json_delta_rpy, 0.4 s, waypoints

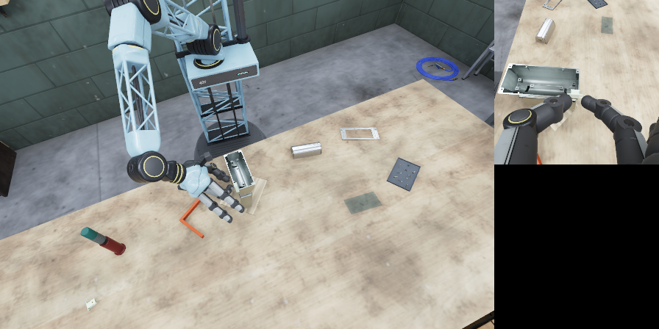R 787 -46 257, -7 66 -74, 99 12 1, 13, tips 0 -19 176, 30 124 157, 0 17 178, -30 124 157. Base. Camera 1227 -1 970, -57 5 -82, 23 97 -10

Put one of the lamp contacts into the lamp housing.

{"arm": {"position": {"x": -2.1, "y": 18.4, "z": 17.6}, "rotation": {"roll": -25.5, "pitch": -2.8, "yaw": 1.3}, "thumb": {"thumb_x": 0.0, "thumb_y": 0.3, "thumb_z": -0.1}, "index": {"index_x": 0.0, "index_y": 0.3, "index_z": -0.3}, "middle": {"middle_x": 0.0, "middle_y": 0.5, "middle_z": 0.0}, "ring": {"ring_x": 0.0, "ring_y": 0.3, "ring_z": -0.3}}}
